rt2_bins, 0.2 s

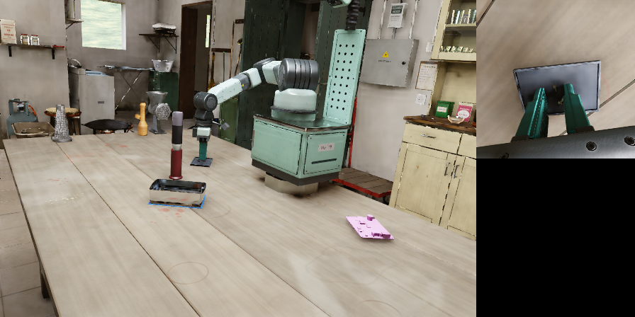R 153 -367 29, 0 0 -100, 57 82 0, 24. Camera 884 850 420, -58 -77 -27, -81 58 8

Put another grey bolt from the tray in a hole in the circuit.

0 128 128 128 128 128 128 195
